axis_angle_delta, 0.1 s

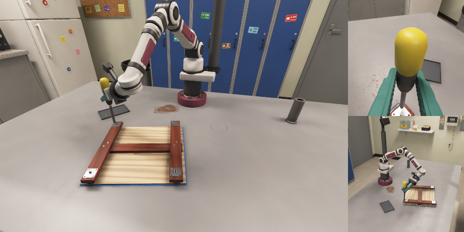R 369 -281 158, -44 -77 -47, -87 49 1, 29. Camera 867 158 434, -81 -26 -52, -29 96 -2

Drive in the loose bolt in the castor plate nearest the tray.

position: -0.1 0.0 -0.3; rotation: 0.45 -0.58 -0.68 0.6; gripper: 0.0
